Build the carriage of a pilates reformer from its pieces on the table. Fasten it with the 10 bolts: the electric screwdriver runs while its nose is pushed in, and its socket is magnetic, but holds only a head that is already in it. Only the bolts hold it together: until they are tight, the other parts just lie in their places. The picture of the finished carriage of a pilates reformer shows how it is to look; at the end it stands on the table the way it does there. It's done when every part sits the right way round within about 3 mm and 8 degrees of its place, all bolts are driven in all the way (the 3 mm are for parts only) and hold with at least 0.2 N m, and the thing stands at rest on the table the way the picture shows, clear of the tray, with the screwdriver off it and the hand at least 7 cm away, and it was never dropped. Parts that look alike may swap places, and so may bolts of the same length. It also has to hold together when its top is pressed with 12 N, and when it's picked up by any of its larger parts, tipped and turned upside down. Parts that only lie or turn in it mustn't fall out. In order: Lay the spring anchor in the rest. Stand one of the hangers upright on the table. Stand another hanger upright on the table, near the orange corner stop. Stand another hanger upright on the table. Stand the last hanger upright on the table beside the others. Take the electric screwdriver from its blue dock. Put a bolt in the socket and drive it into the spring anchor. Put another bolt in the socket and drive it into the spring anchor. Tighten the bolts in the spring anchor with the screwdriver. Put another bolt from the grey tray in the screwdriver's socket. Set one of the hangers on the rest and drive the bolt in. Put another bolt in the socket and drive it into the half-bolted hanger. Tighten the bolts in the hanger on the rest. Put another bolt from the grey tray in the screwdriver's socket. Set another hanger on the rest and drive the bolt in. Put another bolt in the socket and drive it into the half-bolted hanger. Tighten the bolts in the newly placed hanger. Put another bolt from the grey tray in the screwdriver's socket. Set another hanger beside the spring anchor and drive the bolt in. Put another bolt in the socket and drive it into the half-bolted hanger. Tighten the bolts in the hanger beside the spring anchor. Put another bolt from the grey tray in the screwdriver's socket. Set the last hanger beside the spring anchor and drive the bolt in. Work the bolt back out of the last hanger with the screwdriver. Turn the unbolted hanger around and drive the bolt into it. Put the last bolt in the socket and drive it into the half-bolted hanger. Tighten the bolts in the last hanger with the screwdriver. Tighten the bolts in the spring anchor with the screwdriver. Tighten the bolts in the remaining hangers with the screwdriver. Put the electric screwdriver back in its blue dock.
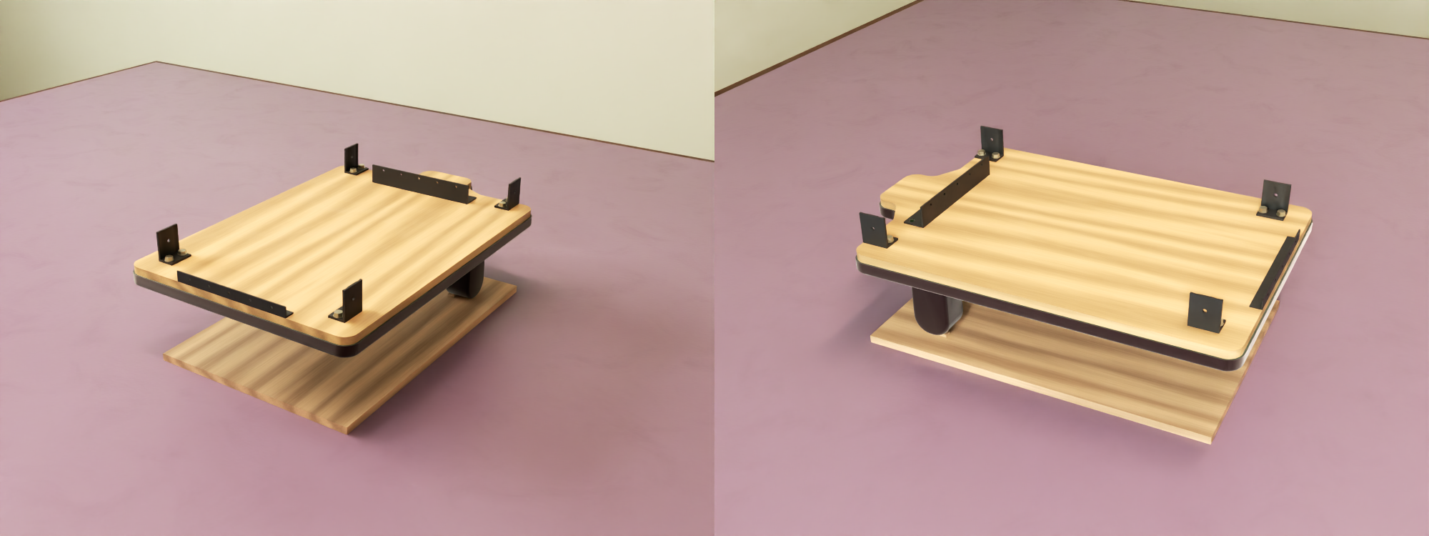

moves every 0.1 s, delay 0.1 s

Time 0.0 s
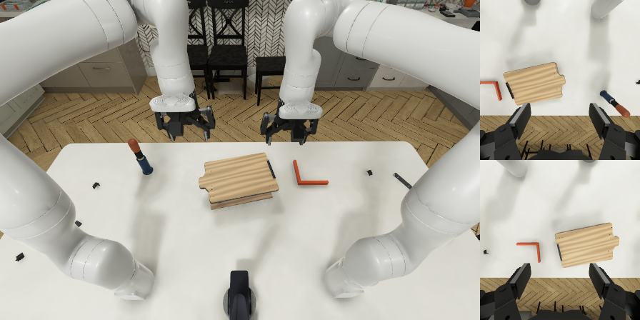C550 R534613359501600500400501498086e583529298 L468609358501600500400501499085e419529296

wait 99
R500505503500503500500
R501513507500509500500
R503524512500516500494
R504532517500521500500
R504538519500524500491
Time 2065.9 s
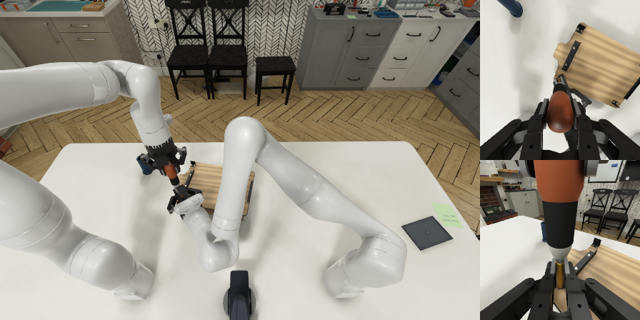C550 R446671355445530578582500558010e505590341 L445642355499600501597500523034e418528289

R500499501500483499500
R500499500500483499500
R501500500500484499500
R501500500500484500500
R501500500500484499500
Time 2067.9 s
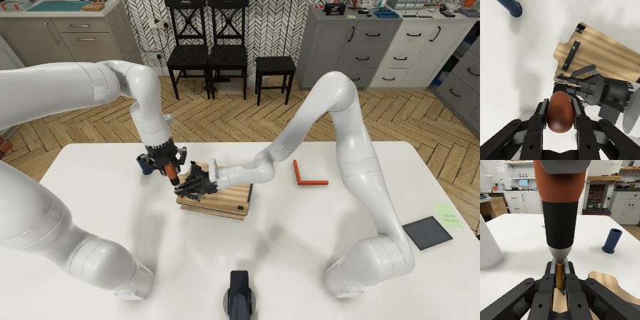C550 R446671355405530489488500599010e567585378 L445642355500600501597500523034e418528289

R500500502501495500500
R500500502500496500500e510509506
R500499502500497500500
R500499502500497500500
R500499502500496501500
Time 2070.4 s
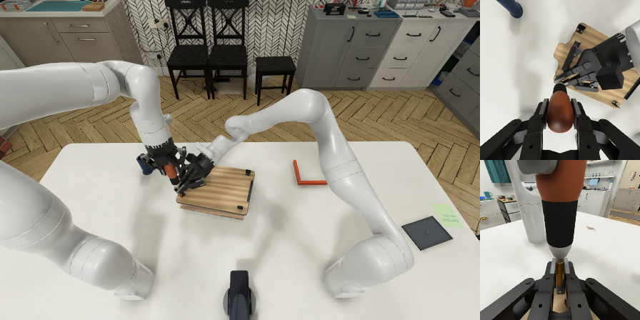C550 R446671357434530432428500569010e551597379 L445642355499600501597500523034e418528289

hold
hold
R500499501500500500516
hold
hold
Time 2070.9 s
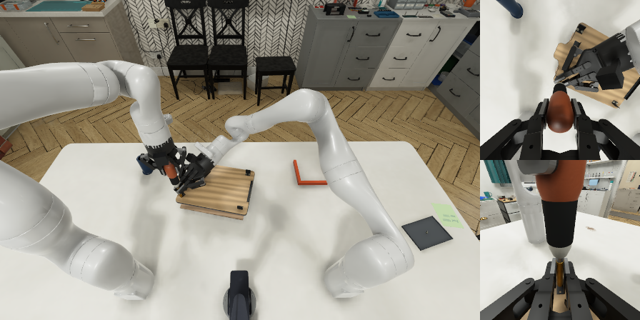C550 R446671357434530432428500569012e551597379 L445642355499600501597500523034e418528289

hold
hold
hold
hold
hold
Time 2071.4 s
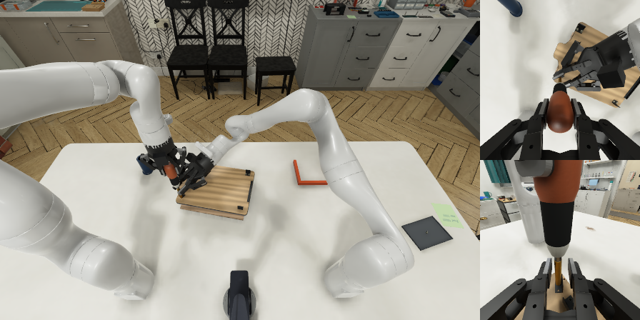C550 R446671357434530432428499570026e551597379 L445642355500600500597500523034e418528289

hold
hold
hold
hold
hold
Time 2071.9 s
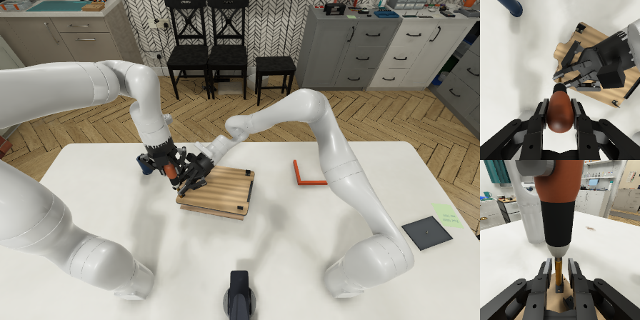C550 R446671357434530432428499570026e551597379 L445642355500600501597500523034e418528289

hold
hold
R500500500500501500500
R499500500500504500500e509496502
R499500500500508500500
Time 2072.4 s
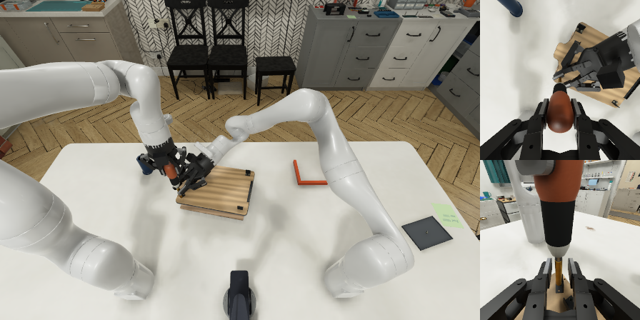C550 R446671357433530432429499570026e551597379 L445642355500600500597500523034e418528289

R500500500500513500500
R500499500500516500500
R501499501500518500500
R501499500500518500500
R501500500500517500500
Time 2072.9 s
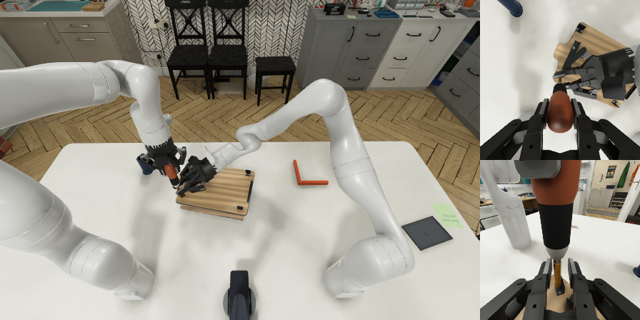C550 R446671357418530452449500586026e562591380 L445642355500600501597500523034e418528289

R501500500500516500500
R501501500500513500500e527511509
R501501500500510500500
R501500500500508500500
R501501499500507500500
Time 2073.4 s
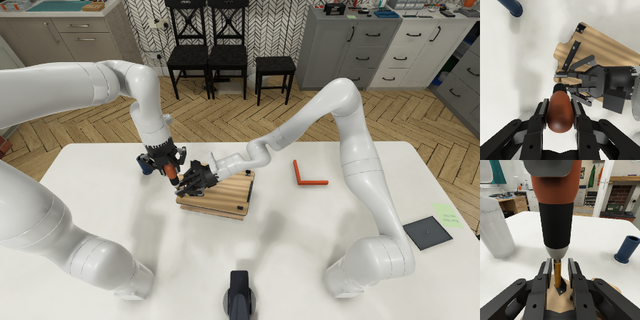C550 R446671357409530472471500596026e575593383 L445642355499600501597500523034e418528289

R501500500500506500500e509508504
R501500499500505500500
R500500500500505500500
R499500499500505500500e494494497
R499499499500506500500
